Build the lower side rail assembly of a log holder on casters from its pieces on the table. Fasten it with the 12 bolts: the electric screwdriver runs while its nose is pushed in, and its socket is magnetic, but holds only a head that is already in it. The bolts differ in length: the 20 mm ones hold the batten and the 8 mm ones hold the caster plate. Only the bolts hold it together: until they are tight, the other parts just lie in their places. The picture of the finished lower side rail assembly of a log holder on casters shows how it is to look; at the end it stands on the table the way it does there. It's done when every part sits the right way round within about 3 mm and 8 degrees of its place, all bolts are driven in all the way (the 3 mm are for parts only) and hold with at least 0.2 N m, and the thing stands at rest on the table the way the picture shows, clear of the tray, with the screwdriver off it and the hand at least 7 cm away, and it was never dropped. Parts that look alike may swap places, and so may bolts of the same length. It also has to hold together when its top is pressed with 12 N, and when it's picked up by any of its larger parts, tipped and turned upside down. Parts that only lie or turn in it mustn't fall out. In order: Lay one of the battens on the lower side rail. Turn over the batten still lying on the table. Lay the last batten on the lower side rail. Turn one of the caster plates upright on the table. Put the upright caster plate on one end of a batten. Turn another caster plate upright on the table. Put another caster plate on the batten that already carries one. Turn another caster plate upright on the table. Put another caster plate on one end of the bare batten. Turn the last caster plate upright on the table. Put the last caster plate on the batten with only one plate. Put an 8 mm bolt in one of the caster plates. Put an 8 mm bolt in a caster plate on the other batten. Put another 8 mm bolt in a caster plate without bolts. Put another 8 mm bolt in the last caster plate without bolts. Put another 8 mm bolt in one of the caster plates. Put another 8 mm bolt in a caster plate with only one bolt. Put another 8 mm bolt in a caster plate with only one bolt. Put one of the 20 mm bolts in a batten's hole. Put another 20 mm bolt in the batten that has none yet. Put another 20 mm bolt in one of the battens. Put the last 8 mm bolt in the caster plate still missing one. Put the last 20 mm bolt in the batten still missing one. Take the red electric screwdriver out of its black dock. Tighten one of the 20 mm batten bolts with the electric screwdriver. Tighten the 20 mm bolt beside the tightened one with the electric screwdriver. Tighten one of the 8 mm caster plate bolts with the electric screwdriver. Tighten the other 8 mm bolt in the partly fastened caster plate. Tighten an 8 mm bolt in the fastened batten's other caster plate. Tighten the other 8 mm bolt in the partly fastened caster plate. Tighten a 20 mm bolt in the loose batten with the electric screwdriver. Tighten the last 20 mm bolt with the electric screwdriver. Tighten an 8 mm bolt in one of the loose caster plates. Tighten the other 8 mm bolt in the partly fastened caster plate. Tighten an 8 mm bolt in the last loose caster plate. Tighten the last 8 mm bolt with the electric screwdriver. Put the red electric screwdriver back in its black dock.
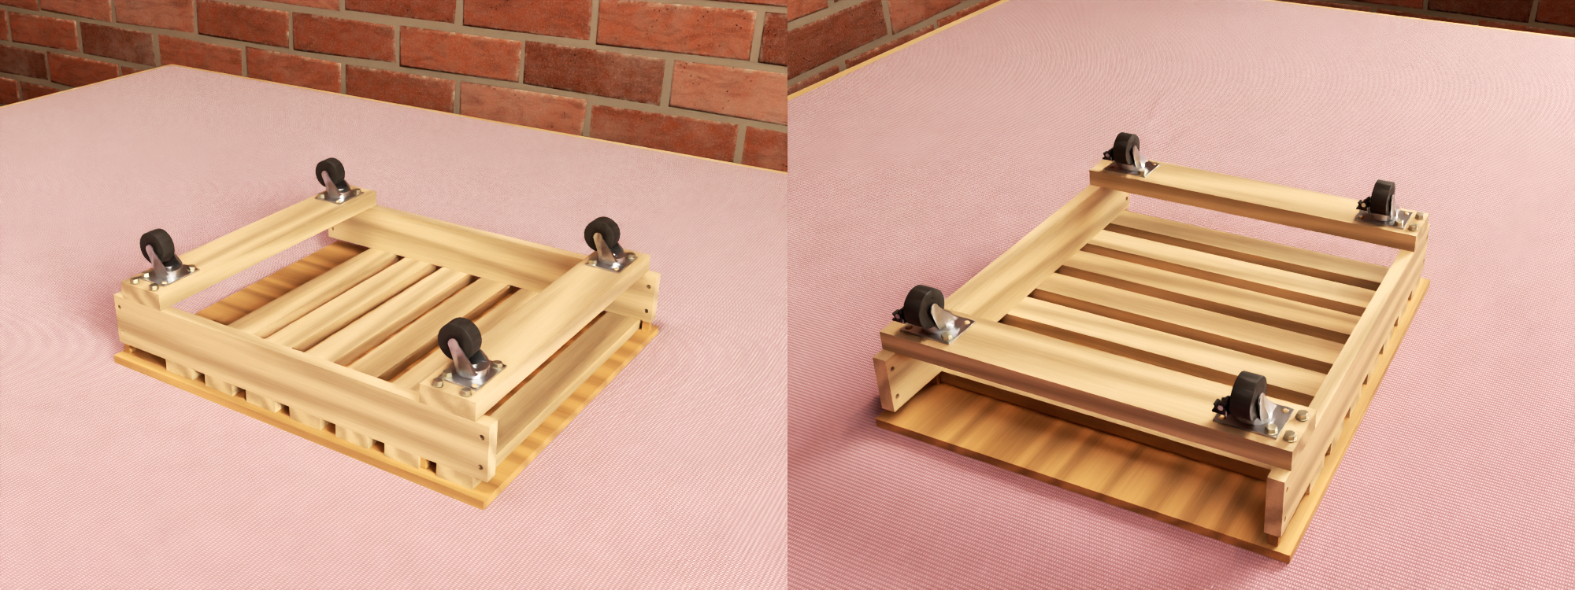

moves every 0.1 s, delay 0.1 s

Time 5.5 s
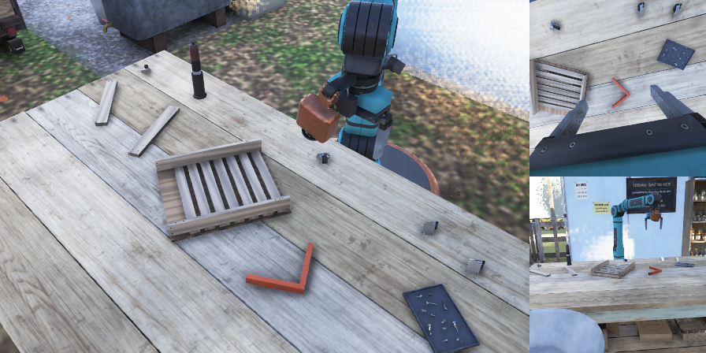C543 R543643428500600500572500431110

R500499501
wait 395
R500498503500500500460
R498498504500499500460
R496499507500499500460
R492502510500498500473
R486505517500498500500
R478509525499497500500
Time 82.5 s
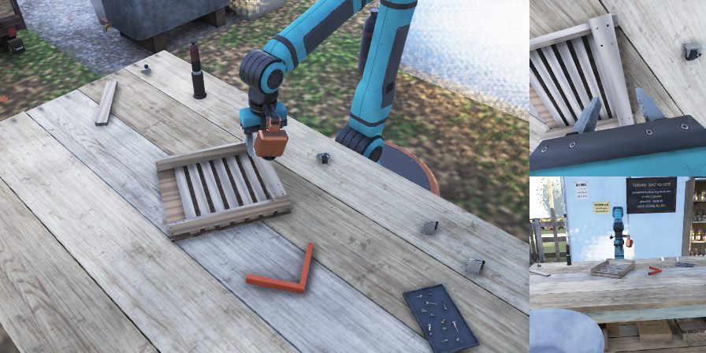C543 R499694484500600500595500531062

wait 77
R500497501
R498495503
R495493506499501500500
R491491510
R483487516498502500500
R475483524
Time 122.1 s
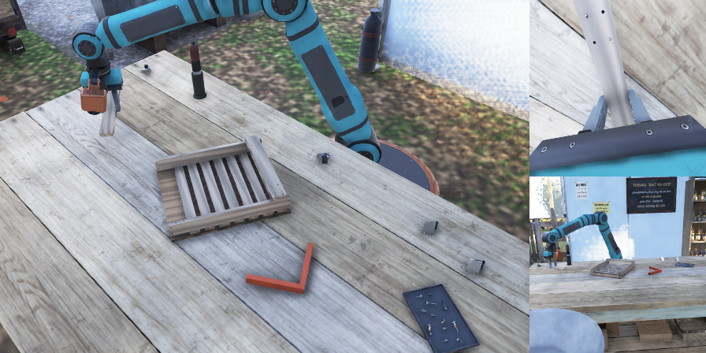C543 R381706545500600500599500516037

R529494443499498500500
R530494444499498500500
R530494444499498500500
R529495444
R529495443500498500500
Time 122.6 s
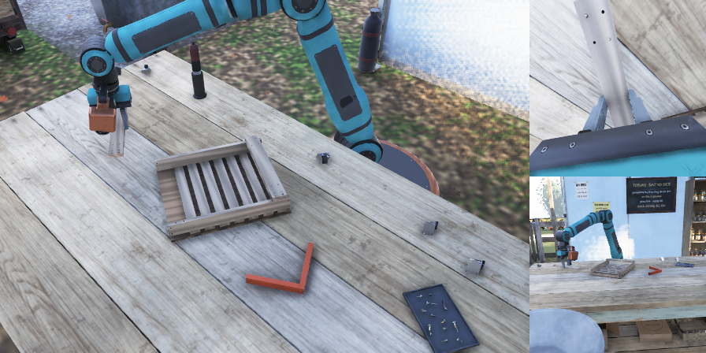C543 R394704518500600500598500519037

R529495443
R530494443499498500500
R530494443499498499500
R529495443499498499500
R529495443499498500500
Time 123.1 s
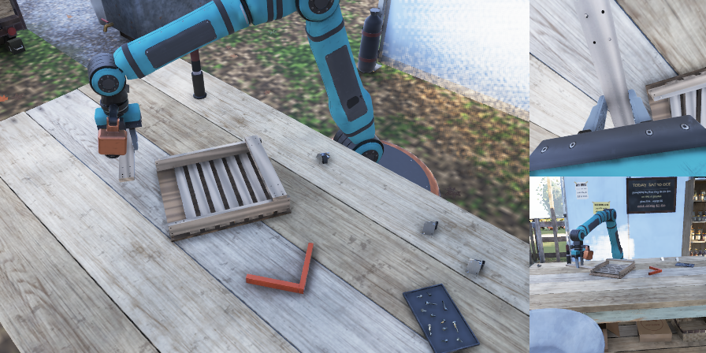C543 R407702492500600500598500522037

R529495443499498500500
R530494443499498500500
R529494443500498500500
R529494443500498500500
R529493443500498500500
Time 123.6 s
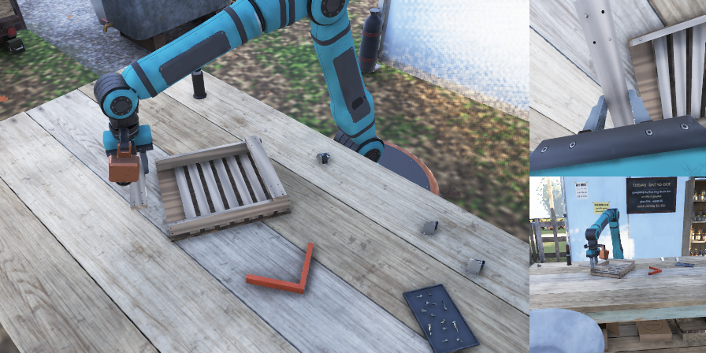C543 R419700466500600501597500525037

R529493443499498500500
R527492446499498500500
R523491453499498500500
R519491462499498499500
R515492472499498499500
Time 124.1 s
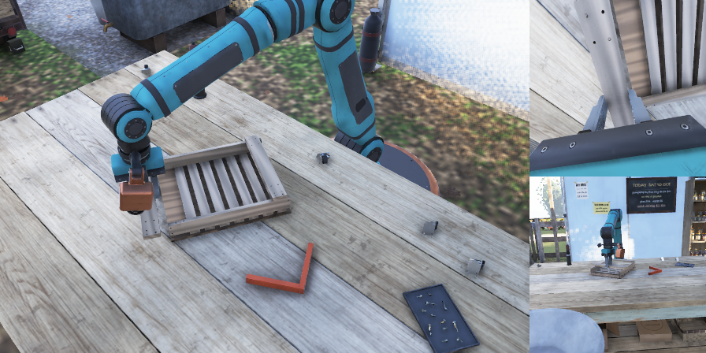C543 R430697442500600500596500528037

R512494479500498500500
R509496485500498500500
R506497489
R504499494
R503500497
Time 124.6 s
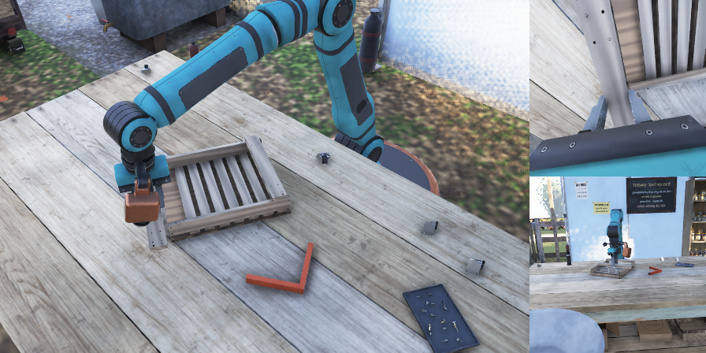C543 R434696435501600500595499530037

R502501499
R501500500500499500500
hold
hold
R501498500
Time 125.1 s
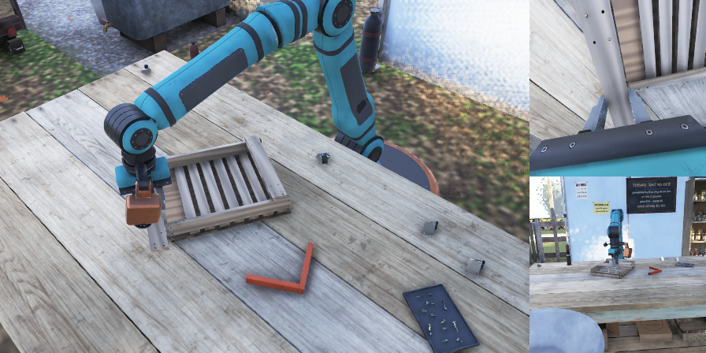C543 R434697435501600500595499531037

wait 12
R501499502
R502500513
R505503528
R508506549
R511509565
R511512566
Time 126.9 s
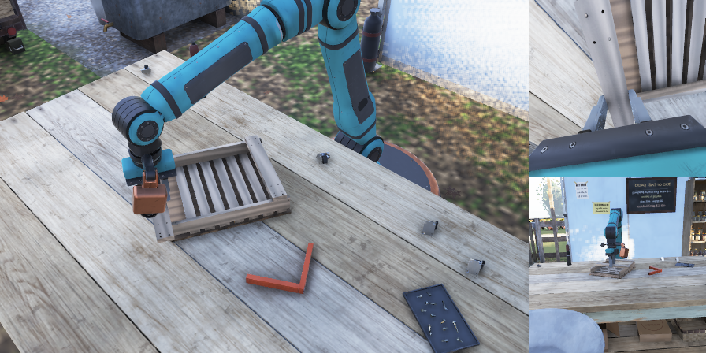C543 R437699450501600500595499531037

R510512556
R506511534
R503509516
R501507504
R501506501
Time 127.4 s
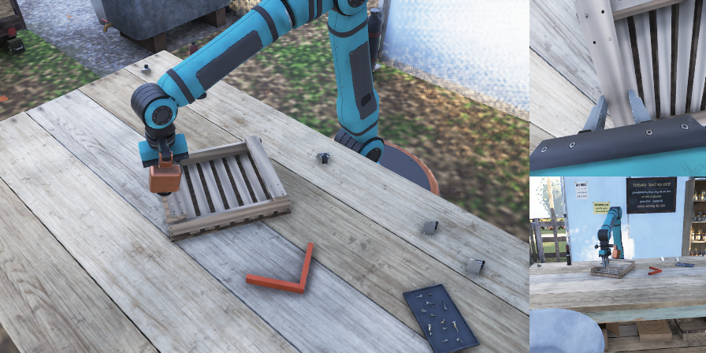C543 R439705465501600500595499531037

R501504500
R501503500
hold
R501501500
hold
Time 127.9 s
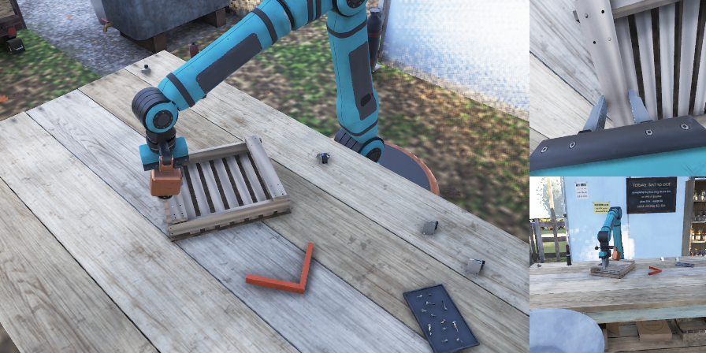C543 R439707465501600500595499531037

R500500500
R500500500
hold
hold
R501499501
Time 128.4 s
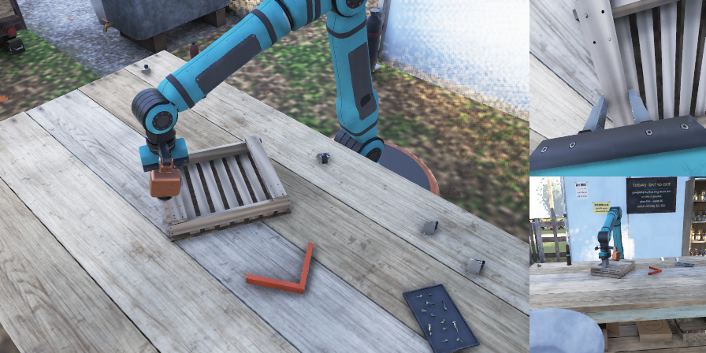C543 R439707465501600500595499531037

hold
R501499500
R501499500
R501500500
hold
R501500500
hold
R501500500
R501500501
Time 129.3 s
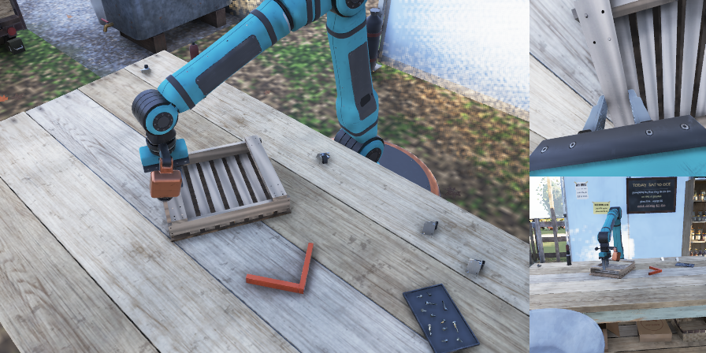C543 R439708465501600500595499531037

hold
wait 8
R501500500500500500525
hold
hold
hold
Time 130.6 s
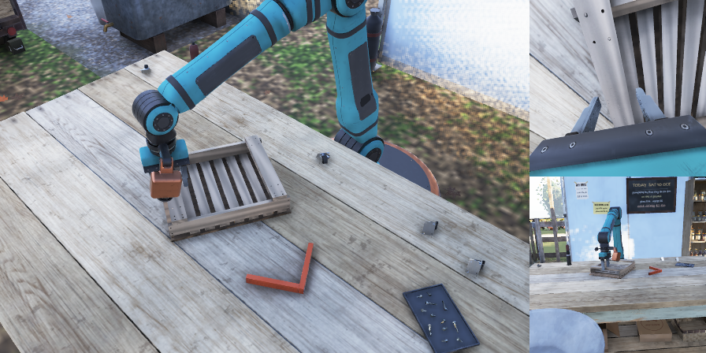C543 R439708465501600500595499531062

R501497501
R501495501
R501492501
R501488500
R501483500
R501477500
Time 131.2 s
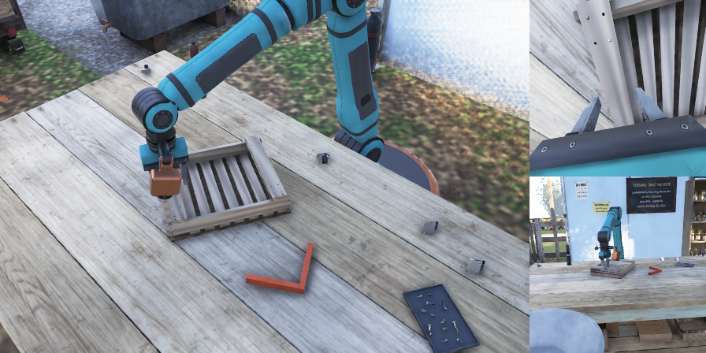C543 R439705465501600500595499531062

R501475500
R501477500
R501481500
R501486500
R501490500
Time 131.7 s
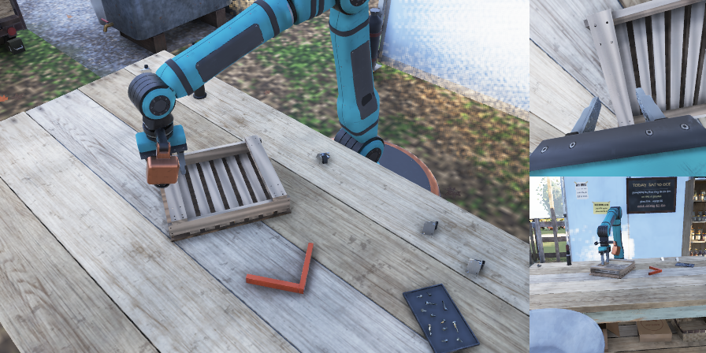C543 R439696465501600500595499531062

hold
hold
hold
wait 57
R501498500500500501472
R503497500500497501500
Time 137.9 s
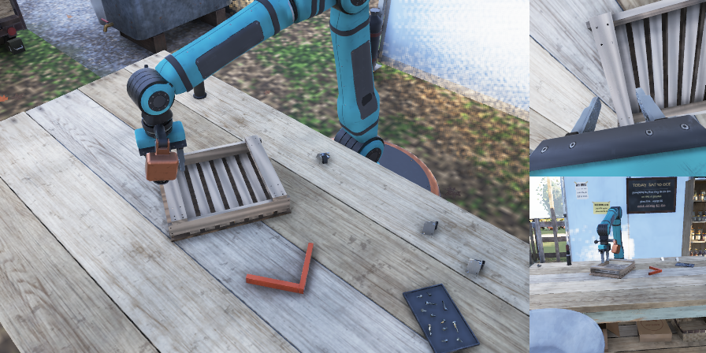C543 R439694465500600500595500531061

R505497500500494502500
R510498500500489503500
R517499499500484505500
R529501497499480506500
R540502495499478506500
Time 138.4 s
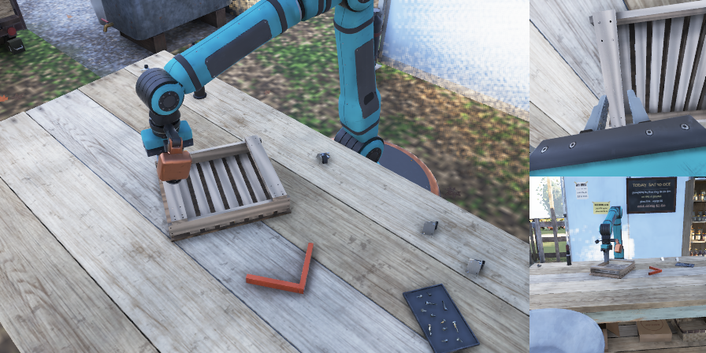C543 R445694464495600499588505548034

R551503494499476506500
R557503493500476507500
R561501493500476507500
R563500493500476507500
R563500493499476506500
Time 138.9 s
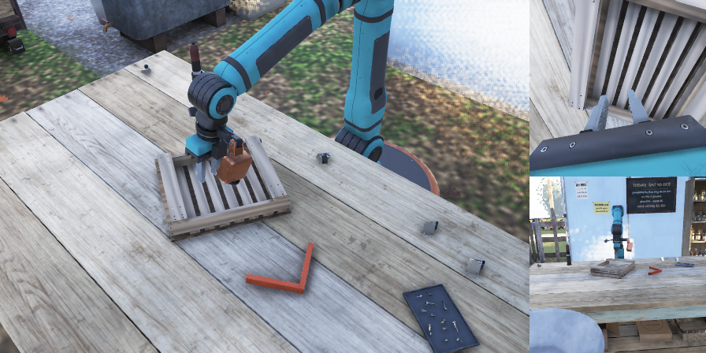C543 R470696460485599496562513577034

R564500494499475506500
R563500493499476506500
R563499493499476506500
R562499493500476506500
R563499493500476506500
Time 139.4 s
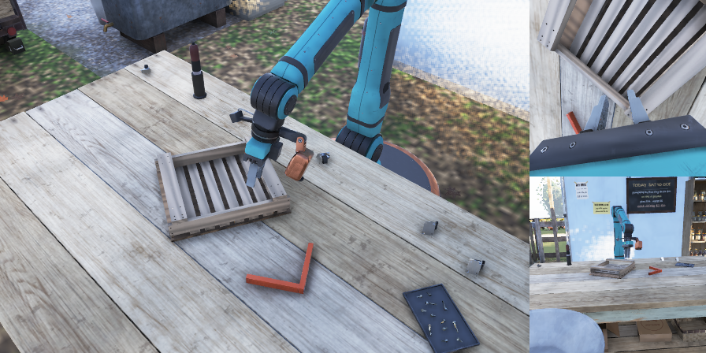C543 R499696457477597488526518595034

R562499492499476506500
R562499492499475506500
R562500492499475505500
R563500492500475505500
R563499492500476505500
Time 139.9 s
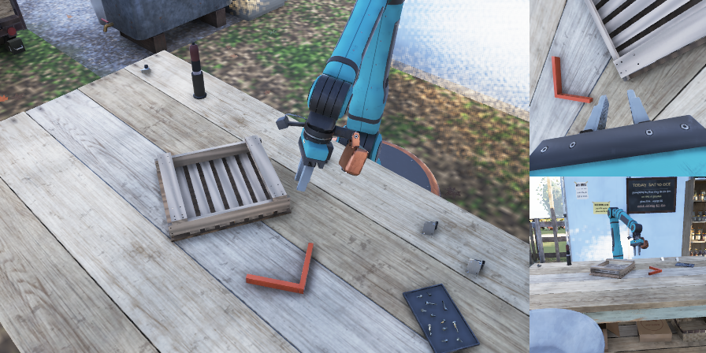C543 R527696453474594478486519597034

R562499492499476506500
R562499493499476506500
R562499493499475506500
R562499493500475506500
R562501492500475505500
